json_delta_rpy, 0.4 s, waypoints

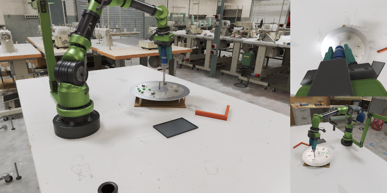R 518 132 207, 24 8 -97, 31 -95 0, 37. Camera -172 -743 401, 51 79 -35, 84 -54 1

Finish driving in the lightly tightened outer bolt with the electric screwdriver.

{"arm": {"position": {"x": 24.0, "y": 31.3, "z": 7.4}, "grip": 0.01}}
